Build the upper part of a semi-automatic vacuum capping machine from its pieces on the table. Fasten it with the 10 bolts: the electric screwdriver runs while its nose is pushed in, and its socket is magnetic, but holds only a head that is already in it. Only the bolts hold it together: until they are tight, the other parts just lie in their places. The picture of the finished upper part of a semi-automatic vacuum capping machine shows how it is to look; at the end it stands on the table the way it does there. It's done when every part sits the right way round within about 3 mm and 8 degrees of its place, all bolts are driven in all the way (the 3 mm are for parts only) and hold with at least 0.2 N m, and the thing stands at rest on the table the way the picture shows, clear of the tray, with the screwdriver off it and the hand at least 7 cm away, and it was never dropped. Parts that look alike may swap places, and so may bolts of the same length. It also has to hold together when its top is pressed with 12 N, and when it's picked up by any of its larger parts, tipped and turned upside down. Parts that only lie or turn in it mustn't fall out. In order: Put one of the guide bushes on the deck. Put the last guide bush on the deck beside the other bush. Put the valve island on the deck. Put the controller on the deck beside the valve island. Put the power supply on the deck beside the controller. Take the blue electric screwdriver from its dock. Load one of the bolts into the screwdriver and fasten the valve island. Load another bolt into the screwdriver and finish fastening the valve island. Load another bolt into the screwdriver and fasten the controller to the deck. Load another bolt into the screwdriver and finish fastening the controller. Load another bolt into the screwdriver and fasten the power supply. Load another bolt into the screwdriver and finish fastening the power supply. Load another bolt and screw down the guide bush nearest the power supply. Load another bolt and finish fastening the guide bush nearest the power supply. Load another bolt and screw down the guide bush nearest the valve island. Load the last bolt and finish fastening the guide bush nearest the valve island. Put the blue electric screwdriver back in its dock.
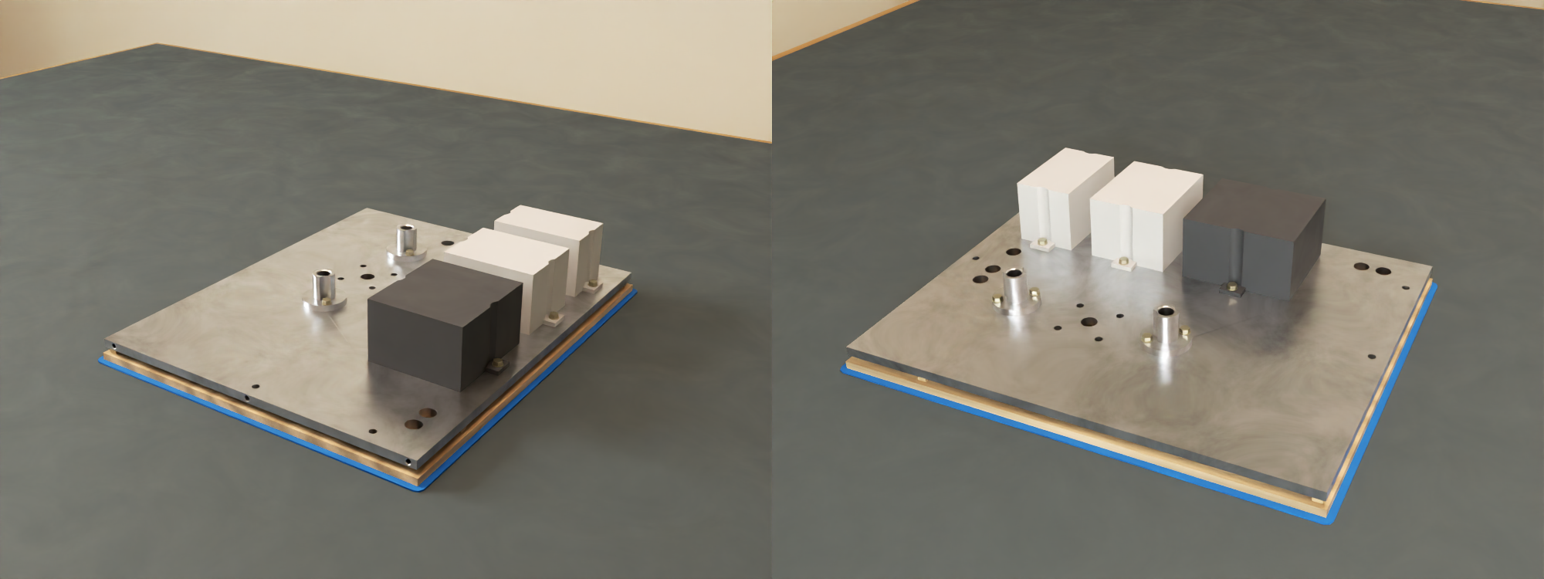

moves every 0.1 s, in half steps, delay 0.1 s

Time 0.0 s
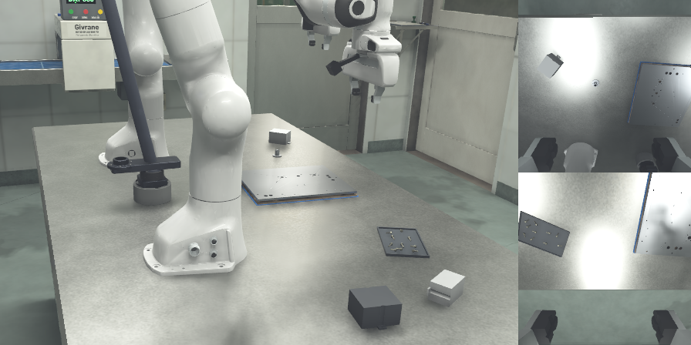C519 R567573609500600500463500593080e469484550 L550557731500600500536500407080e432485715

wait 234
L500500500500500500460
L500502500500500500460
L498508499500500500460
L490526499500502500467
L482544499500504500500
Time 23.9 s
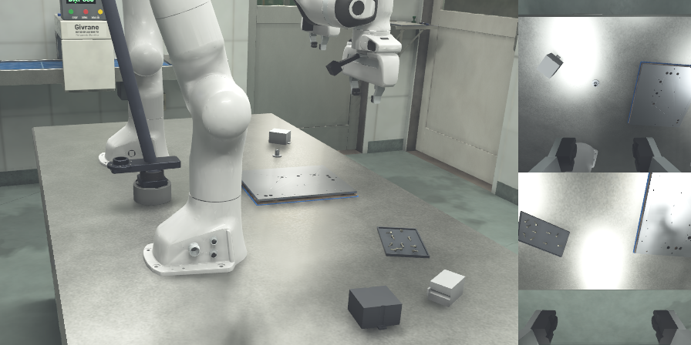C519 R567573609500600500463500593080e469484550 L549559731500600500536500407040e432485715

L473568499500506500500
L465584498500508500500
L461592499500508500500
L461594497501508498500
L461596497500508500500
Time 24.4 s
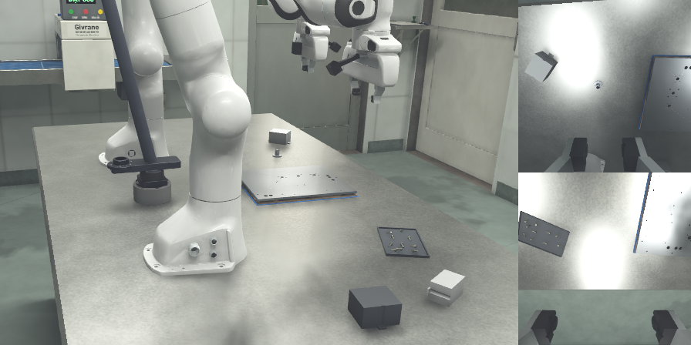C519 R567573609500600500463500593080e469484550 L541579730500600500530500405029e430485715

L461596497500508500500
L461594497500508500500
L459596497500508500500
L461596497501508498500
L461596497501508498500
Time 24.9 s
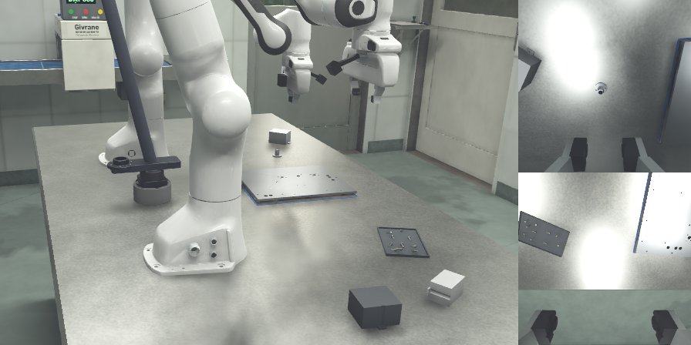C519 R567573609500600500463500593080e469484550 L530605729500600500523500403029e434486716

L463594498500508500500
L465594498500508500500
L471584498500506500500
L480568498500506500500
L490542499
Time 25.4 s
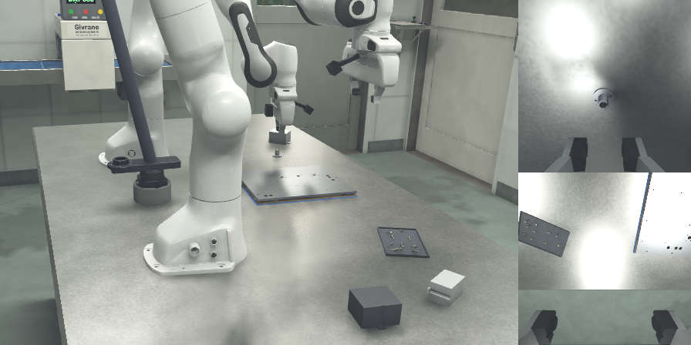C519 R567573609500600500463500593080e469484550 L522629729500600500516500401029e447490719

L496522501
L500508500
hold
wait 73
L500500500500502500500
L500502500500508500500
